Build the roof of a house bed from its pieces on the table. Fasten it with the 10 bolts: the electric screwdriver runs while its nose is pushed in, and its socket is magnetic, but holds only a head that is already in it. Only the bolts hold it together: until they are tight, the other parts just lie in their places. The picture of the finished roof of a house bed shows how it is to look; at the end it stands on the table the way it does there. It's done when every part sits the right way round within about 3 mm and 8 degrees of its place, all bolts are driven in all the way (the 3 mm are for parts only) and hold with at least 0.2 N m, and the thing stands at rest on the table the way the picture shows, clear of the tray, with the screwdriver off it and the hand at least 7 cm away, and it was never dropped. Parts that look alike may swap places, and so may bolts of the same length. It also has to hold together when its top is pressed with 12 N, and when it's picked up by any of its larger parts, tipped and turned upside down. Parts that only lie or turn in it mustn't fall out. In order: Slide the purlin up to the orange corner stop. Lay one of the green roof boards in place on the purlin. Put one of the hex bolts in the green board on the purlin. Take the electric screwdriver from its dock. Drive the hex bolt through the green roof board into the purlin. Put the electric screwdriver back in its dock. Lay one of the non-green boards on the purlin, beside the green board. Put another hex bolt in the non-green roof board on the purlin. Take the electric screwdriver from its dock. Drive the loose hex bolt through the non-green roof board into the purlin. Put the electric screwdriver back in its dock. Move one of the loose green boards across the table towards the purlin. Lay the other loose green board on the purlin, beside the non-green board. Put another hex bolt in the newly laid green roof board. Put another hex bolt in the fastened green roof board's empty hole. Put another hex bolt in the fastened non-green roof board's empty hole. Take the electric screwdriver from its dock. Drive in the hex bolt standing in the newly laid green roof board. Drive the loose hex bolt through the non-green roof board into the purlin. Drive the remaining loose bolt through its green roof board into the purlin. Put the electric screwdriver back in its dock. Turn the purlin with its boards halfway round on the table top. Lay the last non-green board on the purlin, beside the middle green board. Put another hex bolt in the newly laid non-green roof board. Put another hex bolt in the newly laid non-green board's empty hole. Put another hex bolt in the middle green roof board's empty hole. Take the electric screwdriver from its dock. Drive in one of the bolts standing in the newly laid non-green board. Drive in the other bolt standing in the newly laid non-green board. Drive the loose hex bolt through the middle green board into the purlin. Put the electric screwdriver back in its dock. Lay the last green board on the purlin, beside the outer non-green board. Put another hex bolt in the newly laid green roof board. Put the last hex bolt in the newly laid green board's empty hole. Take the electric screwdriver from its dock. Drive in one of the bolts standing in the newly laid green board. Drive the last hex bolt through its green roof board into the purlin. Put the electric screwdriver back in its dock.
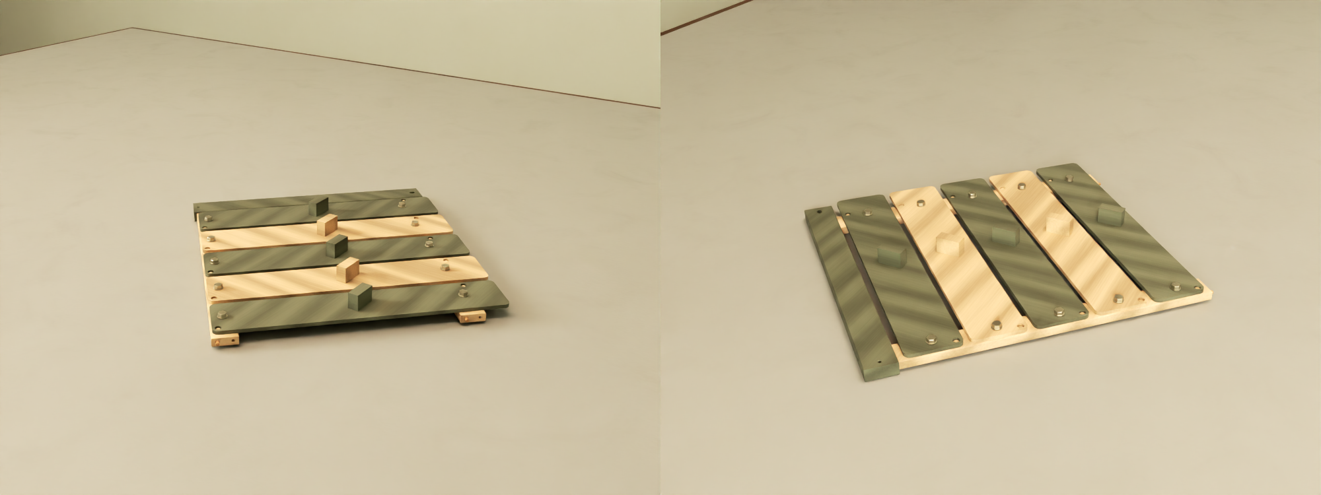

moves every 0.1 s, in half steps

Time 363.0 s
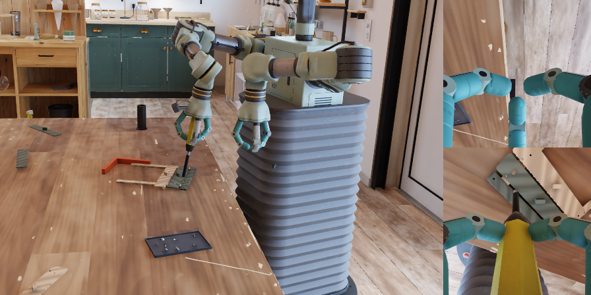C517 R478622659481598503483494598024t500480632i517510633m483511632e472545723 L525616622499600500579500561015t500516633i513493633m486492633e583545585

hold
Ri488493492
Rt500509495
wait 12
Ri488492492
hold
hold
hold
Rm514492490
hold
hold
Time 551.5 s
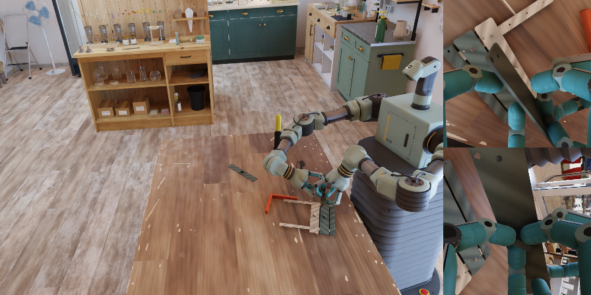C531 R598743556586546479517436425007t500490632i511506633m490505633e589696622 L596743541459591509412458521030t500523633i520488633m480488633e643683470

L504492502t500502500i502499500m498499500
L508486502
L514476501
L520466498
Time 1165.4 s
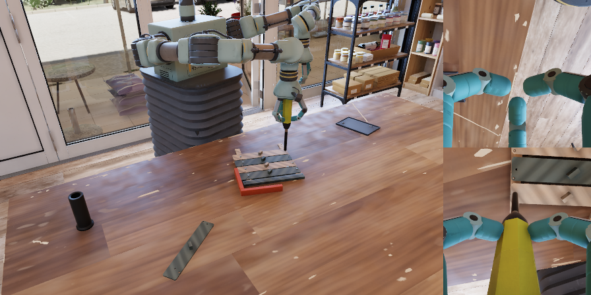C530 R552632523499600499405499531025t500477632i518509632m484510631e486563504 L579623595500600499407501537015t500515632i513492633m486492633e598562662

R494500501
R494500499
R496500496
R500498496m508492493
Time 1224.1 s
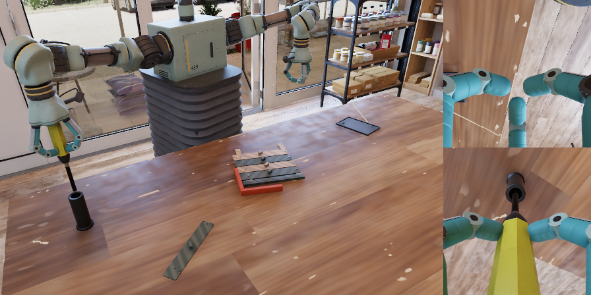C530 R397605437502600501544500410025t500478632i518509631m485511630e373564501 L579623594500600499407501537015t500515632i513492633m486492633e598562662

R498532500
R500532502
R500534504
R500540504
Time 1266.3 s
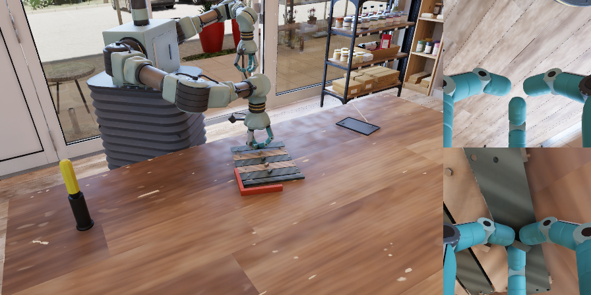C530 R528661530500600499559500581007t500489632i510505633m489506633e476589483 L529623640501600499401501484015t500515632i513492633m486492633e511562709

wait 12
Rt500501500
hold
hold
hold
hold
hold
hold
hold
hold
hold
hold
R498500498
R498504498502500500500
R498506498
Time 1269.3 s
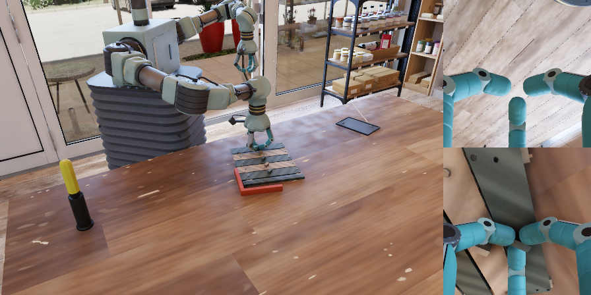C530 R528663529500600501558499581007t500489632i510505633m489506633e476590483 L529623640501600499401501484015t500515632i513492633m486492633e511562709

R498502500
R498502500
R498502500
R498502500
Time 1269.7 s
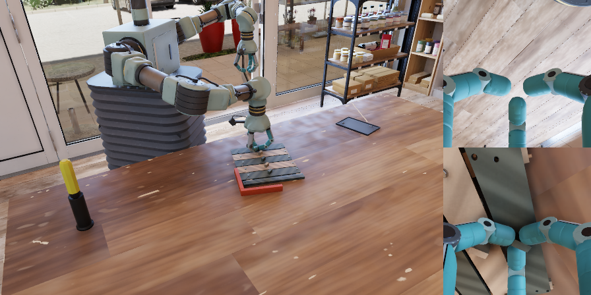C530 R528664530500600501558499581007t500489632i510505633m489505632e476591483 L528623640501600499401501484015t500515632i513492633m486492633e511562709

Rm503500499
hold
hold
hold
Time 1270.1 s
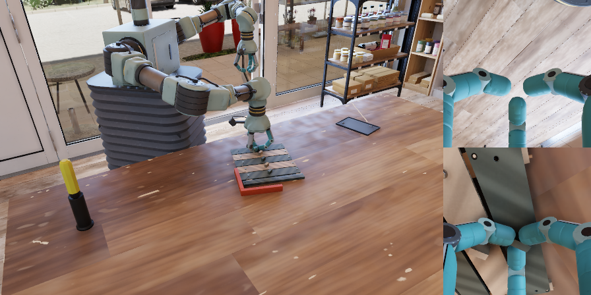C530 R528664530500600501558499581006t500489632i510505632m489505632e476591483 L528623640501600499401501484015t500515632i513492633m486492633e511562708

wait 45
Rm502500499
Rt500499500i499500499m501500499
Rt500496500i502502500m498502500
Rt500493500i506504500m495504500
Rt500493501m495504501
Rt500494501
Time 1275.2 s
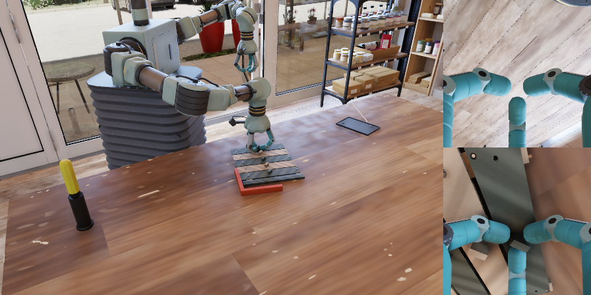C530 R528664530500600501558499581018t500483632i515508632m485508632e476591483 L529623641501600499401501484015t500515632i513492633m486492633e511562709

Rt500495501
Ri501501500m498501500
Rm498501500
Rm498501500
Rm499500500
hold
Rt500500501
Rm501500500
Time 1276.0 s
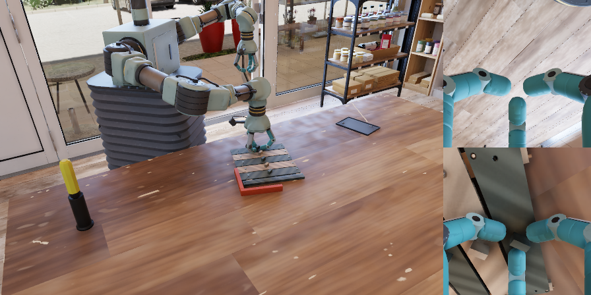C530 R528664530500600501558499581022t500480633i516509632m484509632e476591483 L528623640501600499401501484015t500515632i513492633m486492633e511562709

Rt500501500
Rt500501500
R498496498
R498494500
R496492500
R496492500
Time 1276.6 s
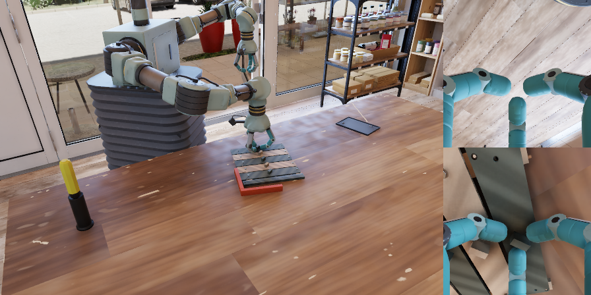C530 R528664530500600501558499581022t500481633i516509632m484509632e476591483 L529623640501600499401501484015t500515632i513492633m486492633e511562709

hold
hold
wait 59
R498494498 L498498502
R498486498 L501502510500498500500
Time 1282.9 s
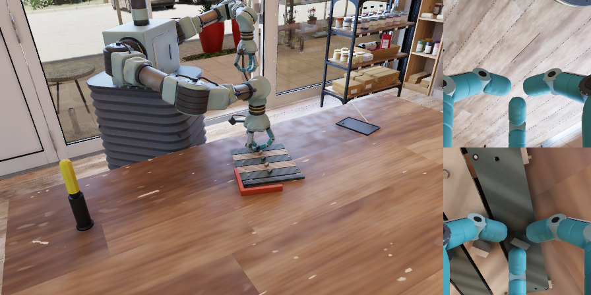C530 R527663530500600501558499581022t500481633i516509632m484509632e476591483 L529623641501600499401501484015t500515632i513492633m486492633e510562709

R496472496 L506510522500494500500m501500500
R489456493 L512518541498488500500
R477444488 L518526559498484498500t500499500i499500500
R460438480 L521534574498480498500
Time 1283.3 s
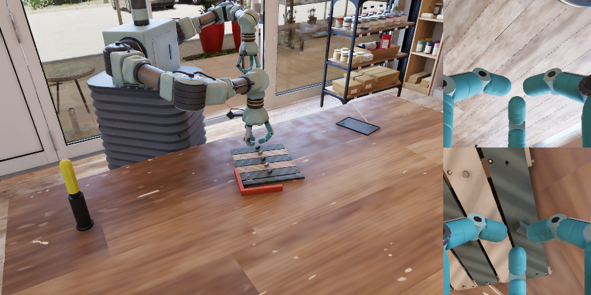C530 R525655528500600501558499581022t500481633i516509632m484509632e474586481 L532627649501600498403500476014t500515632i513492633m487492633e506565714

R445436471 L524540582498480500500i498501499m502501499
R430438458 L528544586496478500500i499500500m501500500
R421440453 L530546586496478500500m501500500
R415442450 L532546585498476498500e457522532
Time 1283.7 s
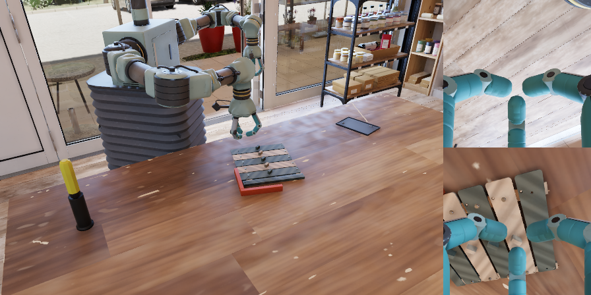C530 R514645522501600501558499581022t500481633i516509632m484509632e464579471 L537635663501600495407499464013t500514632i512493632m488493633e496572723

R415442450 L532546585498476498500i499501499m501501499
R417442448498500502500 L530544588498476498500t500499500i500501500m500501500
R419442447 L528544590496476500500i499501499m501501499
R417442448 L528542590496478500500t500497499i496502498m504502498
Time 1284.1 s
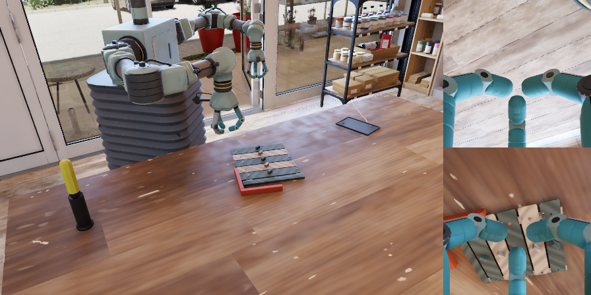C530 R497633511500600500558500581022t500481633i516509632m484509632e448572462 L543645682501600493414497448011t500514632i511493632m489494632e488576728

R417444450 L528540586498478500500t500496497i494504496m507504496
R423452455 L523536576498480500500t500500501i501500501m499500501
R436462464 L520528562498484500500i502499502m497499502
R457474474 L514518543500490500500t500502502
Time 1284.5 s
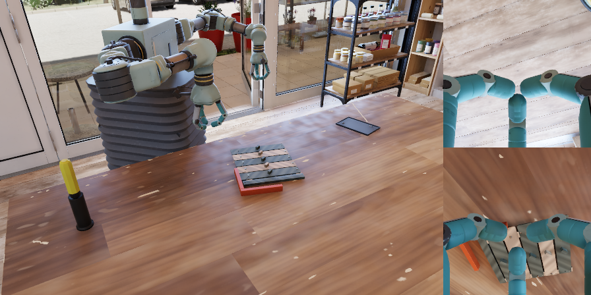C530 R483624503500600500558500581022t500481633i516509632m484509632e432568457 L548652696502600491421496439008t500513633i510494632m490494632e485578730

R474484484 L508510525500494498500
R489492493 L503504510
hold
hold
hold
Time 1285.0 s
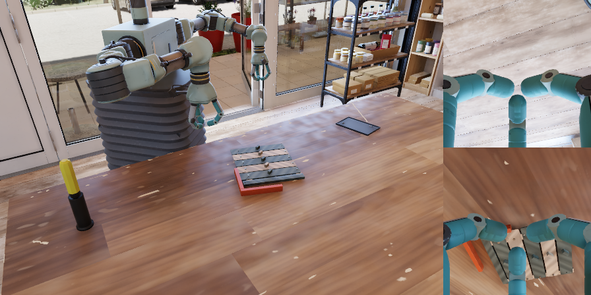C530 R482623502500600500558500581022t500481633i516509632m484509632e428568456 L549654698502600491422496437009t500513633i511494632m489494632e485578730

hold
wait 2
B501501498
B503503491
B506506480
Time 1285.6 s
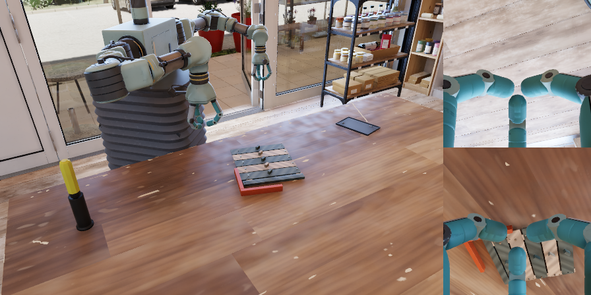C530 R481623501500600500560500580022t500481633i516509632m484509632e427568456 L552653696502600491421497439009t500513633i511494632m489494632e487578729

B509510468
B512514457
B515517447
B518519438
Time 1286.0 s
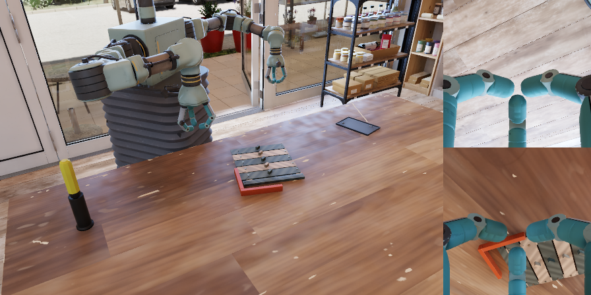C530 R474623497500600500570500571022t500481633i516509632m484509632e417568459 L571654681501600491413496450009t500513633i511494632m489494632e509578723

B521521432
B523522426
B524523422
B524524420
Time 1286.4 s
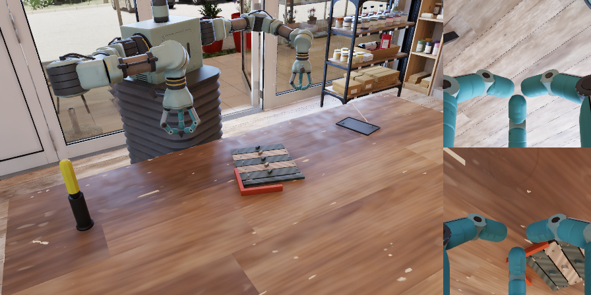C530 R463623493500600500584500554022t500481633i516509632m484509632e399568468 L598654650499600491404496471009t500513633i511494632m489494632e545578706

B524524421
B523523422
R496498500 B522523425
B521521430
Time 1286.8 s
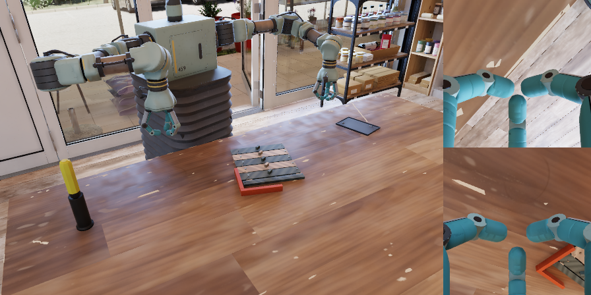C530 R450623491500600500594500533022t500481633i516509632m484509632e381568482 L618654614497600492400496493009t500513633i511494632m489494632e579578680

B519519437
B516517445
B513515454
B511511464
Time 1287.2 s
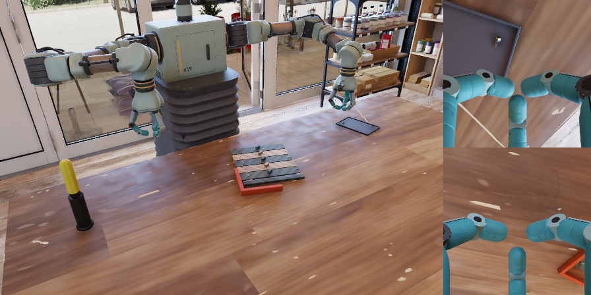C530 R441623491500600500598500518022t500481633i516509632m484509632e371568494 L626654587496600492400496509009t500513633i511494632m489494632e600578656

B507507476
B503504488
hold
hold
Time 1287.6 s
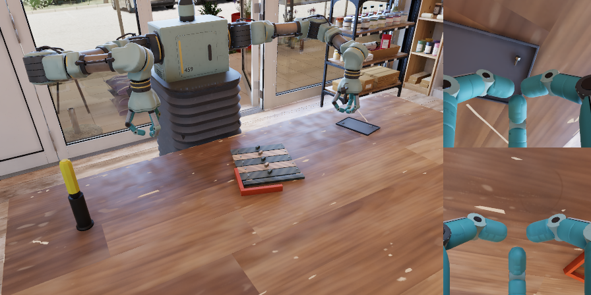C530 R439623492500600500599500515022t500481633i516509632m484509632e369568498 L627654581495600492401496512009t500513633i511494632m489494632e604578649

hold
hold
hold
hold
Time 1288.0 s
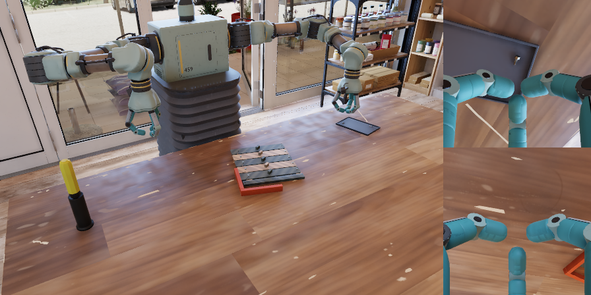C530 R440623492500600500599500515022t500481633i516509632m484509632e369568498 L627654581495600492401496512009t500513633i511494632m489494632e604578649

hold
hold
hold
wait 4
L498502502
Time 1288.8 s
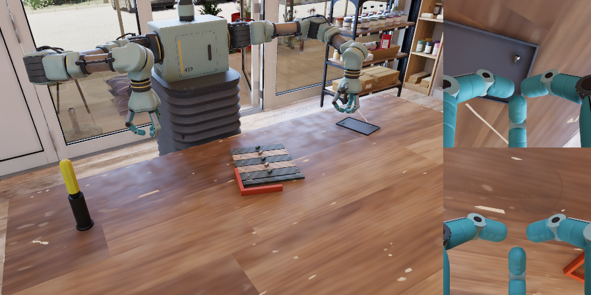C530 R439623492500600500599500515022t500481633i516509632m484509632e369568498 L627654581495600492401496512009t500513633i511494632m489494632e604578649

L500510502
L502520504
L506528503500498500500
L506532503
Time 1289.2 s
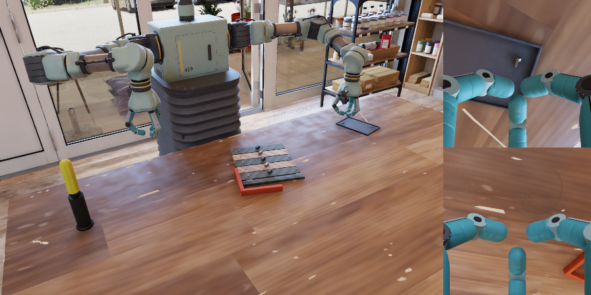C530 R439623492500600500599500515022t500481633i516509632m484509632e369568498 L628658581495600492401496511009t500513633i511494632m489494632e605579648

L504530502
L500522502
L498512502
hold
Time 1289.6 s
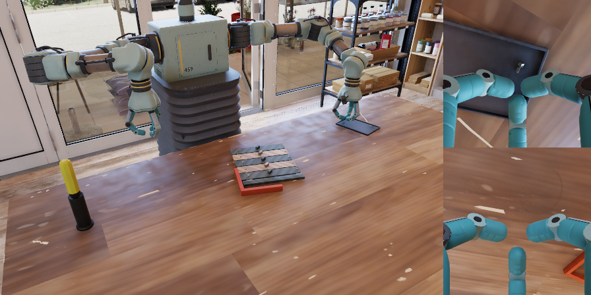C530 R440623492500600500599500515022t500481633i516509632m484509632e369568498 L628663582495600492401496511009t500513633i511494632m489494632e605579647

L498498500
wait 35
L498498500502498500500
L494500497506490497500
L491502493508482495500
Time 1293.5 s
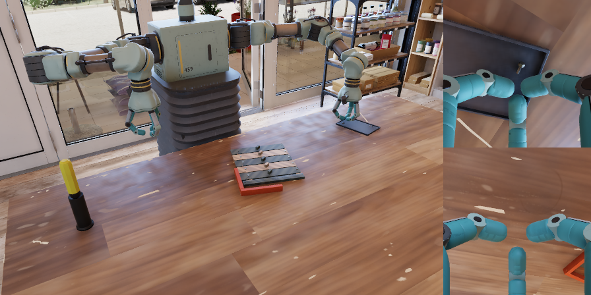C530 R439623492500600500599500515022t500481633i516509632m484509632e369568498 L628663581496600493400497509009t500513633i511494632m489494632e605579646

L489502489509480493500
L491502491510480495500
L491504493508484495500
L494506497504488498500
